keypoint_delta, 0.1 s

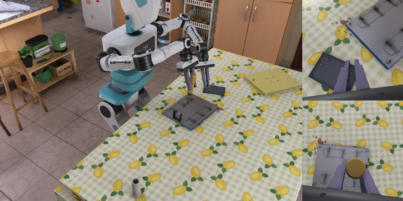R 219 924 1333, 22 95 -21, -72 2 -69, 31. L 360 1093 1589, 13 85 -51, -97 -1 -26, 12. Base. Camera 1153, -1 61 79, 100 2 0

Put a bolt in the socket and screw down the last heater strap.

R495506476493498499546498534 L505520507506504507505503509 B500500500
